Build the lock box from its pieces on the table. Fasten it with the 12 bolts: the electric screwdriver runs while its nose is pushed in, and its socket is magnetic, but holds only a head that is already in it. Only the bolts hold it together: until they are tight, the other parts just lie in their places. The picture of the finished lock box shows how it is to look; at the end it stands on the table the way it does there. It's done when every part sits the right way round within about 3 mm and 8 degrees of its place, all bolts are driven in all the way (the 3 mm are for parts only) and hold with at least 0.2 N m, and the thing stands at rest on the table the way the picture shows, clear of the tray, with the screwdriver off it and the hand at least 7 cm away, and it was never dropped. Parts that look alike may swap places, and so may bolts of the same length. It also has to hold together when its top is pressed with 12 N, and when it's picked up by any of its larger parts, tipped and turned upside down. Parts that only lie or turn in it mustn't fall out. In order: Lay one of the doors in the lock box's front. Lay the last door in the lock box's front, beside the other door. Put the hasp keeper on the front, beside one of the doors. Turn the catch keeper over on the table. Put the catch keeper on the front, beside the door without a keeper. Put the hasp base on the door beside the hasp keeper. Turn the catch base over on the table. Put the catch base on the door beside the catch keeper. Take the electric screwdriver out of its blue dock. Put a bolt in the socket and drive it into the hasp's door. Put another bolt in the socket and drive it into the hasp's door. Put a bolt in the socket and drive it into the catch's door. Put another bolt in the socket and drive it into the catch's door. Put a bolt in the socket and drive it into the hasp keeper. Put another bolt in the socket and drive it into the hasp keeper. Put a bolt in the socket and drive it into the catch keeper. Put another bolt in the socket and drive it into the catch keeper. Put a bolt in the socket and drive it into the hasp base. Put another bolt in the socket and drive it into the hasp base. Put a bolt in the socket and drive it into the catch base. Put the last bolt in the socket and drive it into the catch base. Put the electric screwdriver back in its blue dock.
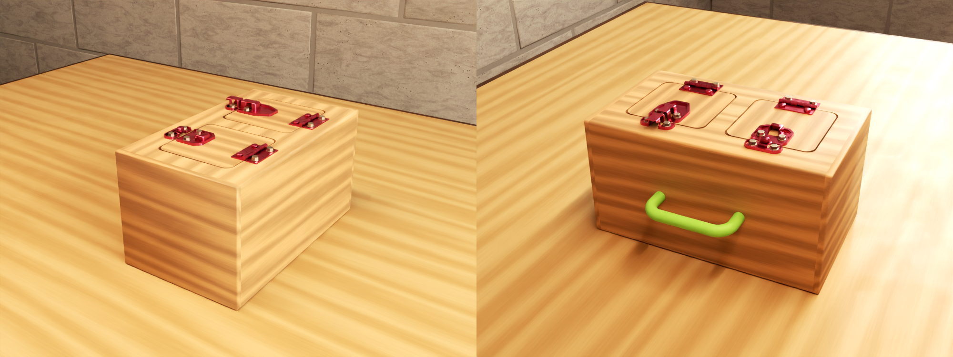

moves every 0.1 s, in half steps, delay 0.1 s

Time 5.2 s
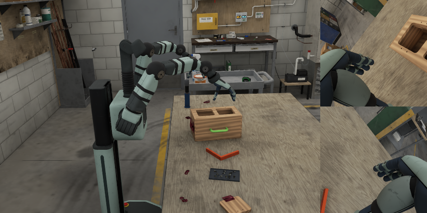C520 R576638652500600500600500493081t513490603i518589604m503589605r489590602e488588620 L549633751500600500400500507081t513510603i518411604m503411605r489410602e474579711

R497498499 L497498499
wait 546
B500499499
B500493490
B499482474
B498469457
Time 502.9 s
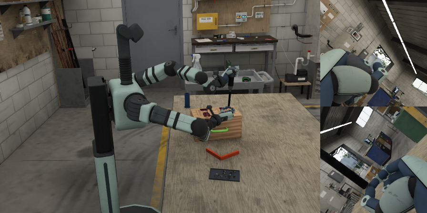C520 R588659676529474592596508472000t515534590i516545591m505538552r492536547e533646583 L603605672595476479486527405000t532448587i516469567m505472563r493476558e508605700

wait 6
Lr501487482
hold
hold
Lt497489493
hold
hold
Li499494476
hold
Rt500505497i501496497
Rt500502499i500498499
Rt500499500i500501500
hold
Rt500499500i500501500
Rt500498500i500502500
Rt500496500i499504500 Li500495476
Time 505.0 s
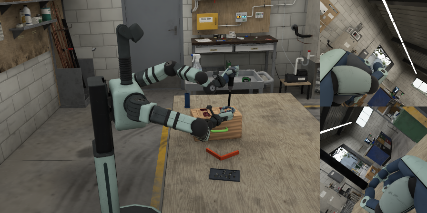C520 R588659676529474592596508472000t515532590i516546591m505538552r492536547e533647583 L603605672595477479486527405000t532448587i516469567m505472563r493476558e508605700

Rt500494500i499506500m500499503r500499502
Rm500500505r500498505
Rm500500505r500498505
Rm500500505r500499505
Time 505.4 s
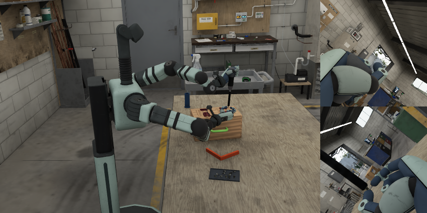C520 R588659676529474592596508472006t515527590i515552591m505537557r492534551e533647583 L603605672595477479485527405000t532448587i517469567m505472563r493476558e508605700

Rm500500505r500500504
R496500501t499500501m500499503
R495500497m500500502 L496494501
R494502494i500501500m500500501 L497490503i500495476
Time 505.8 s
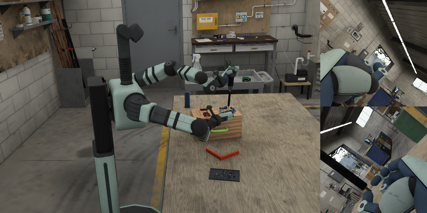C520 R588659676529474592596508472006t515526590i515552591m505537561r492534555e533647583 L603605672595477479485527405000t532448587i517469567m505472563r493476558e508605700

R491504486498498501500m500500501 L496486512500502500500
R488510477496496501500t500502500i500499501m500500501 L494482527
R480518465490490501500t500502499i500498500 L496482550500504500500
R472526455482482502500t501504498i501496498m500500499r500500499 L497488573499506498500
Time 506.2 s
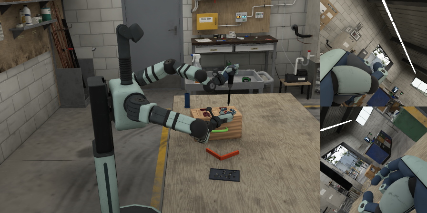C520 R586662670526478594596508475005t514527591i515552592m505536562r492534555e531645577 L603602677594476477484527405000t532448587i517469567m505472563r493476558e507601705

R466532442473472503500t501507497i501493497m500500497r500500497 L497494592499508498500
R459536434463462502500t501507497i501494497 L499500604499510498500
R455540429456456500500i501495498m500500497 L500510606499510498500
R452542425453452497500t499496502i499504502m500500502r500500503 L500520606499510496500
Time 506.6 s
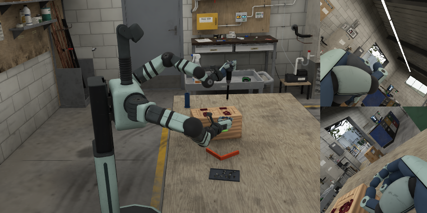C520 R578669659506498600600506494000t515534588i516546589m505536559r492534552e525638564 L603602695592474472479527406000t532448587i517469567m505472563r493476558e504595717

R449544424451450493500m500500502 L500534601499510498500e486482522
R450544426453450491500 L501546597499508498500
R454544427453452486500m500500502 L500554589499508498500
R461544427454452482500 L499558585499508498500
